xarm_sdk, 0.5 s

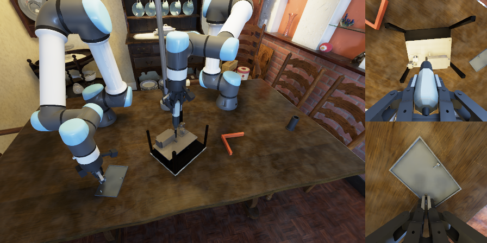R 533 -350 817, 1 -2 -100, 85 53 -1, 2. L 374 3 1017, -2 -4 -100, 50 -86 2, 32. Camera 957 -89 1446, -74 15 -66, 20 98 0
right.set_servo_cartesian([533.4, -350.3, 817.4, -179.6, 1.3, 121.9])
right.set_gripper_position(19)
left.set_servo_cartesian([374.5, 2.5, 1017.1, 178.7, 2.0, 30.1])
left.set_gripper_position(322)

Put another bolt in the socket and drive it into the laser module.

right.set_servo_cartesian([528.6, -347.6, 820.3, -179.8, -0.7, 121.9])
right.set_gripper_position(0)
left.set_servo_cartesian([374.4, 2.5, 1017.1, 178.7, 1.8, 30.1])
left.set_gripper_position(224)
